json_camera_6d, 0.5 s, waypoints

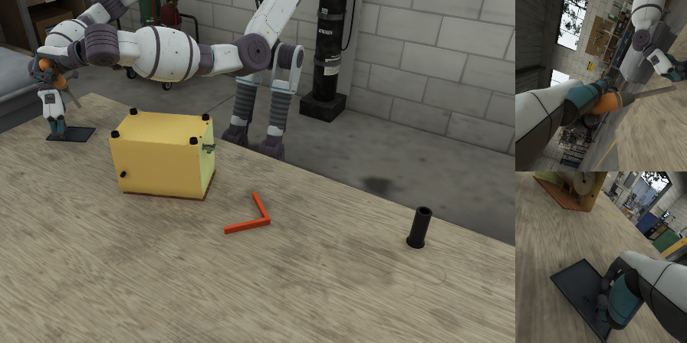R -712 -131 1640, 0 81 58, 25 56 -79, 2, tips 24 42 133, 27 74 135, 9 54 93. L -600 -220 1210, -61 77 20, 72 64 -26, 0, tips 85 -117 98, 31 -39 87, 7 -40 73. Base. Camera 856, 0 -81 -58
{"right": {"position": [-0.712, -0.131, 1.640], "rotation": [0.969, -0.147, 0.200, 0.249, 0.563, -0.788], "gripper": 0.002, "thumb": [0.024, 0.042, 0.133], "index": [0.027, 0.074, 0.135], "middle": [0.009, 0.054, 0.093]}, "left": {"position": [-0.600, -0.220, 1.210], "rotation": [0.325, 0.018, 0.945, 0.720, 0.643, -0.260], "gripper": 0.000, "thumb": [0.085, -0.117, 0.098], "index": [0.031, -0.039, 0.087], "middle": [0.007, -0.040, 0.073]}, "base": [0.000, 0.000, 0.000]}

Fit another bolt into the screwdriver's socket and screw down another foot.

{"right": {"position": [-0.712, -0.128, 1.642], "rotation": [0.969, -0.146, 0.200, 0.247, 0.564, -0.788], "gripper": 0.002, "thumb": [0.024, 0.043, 0.133], "index": [0.027, 0.075, 0.135], "middle": [0.009, 0.054, 0.093]}, "left": {"position": [-0.599, -0.222, 1.210], "rotation": [0.328, 0.012, 0.945, 0.722, 0.642, -0.258], "gripper": 0.000, "thumb": [0.084, -0.118, 0.099], "index": [0.031, -0.040, 0.082], "middle": [0.007, -0.046, 0.069]}, "base": [0.000, 0.000, 0.000]}
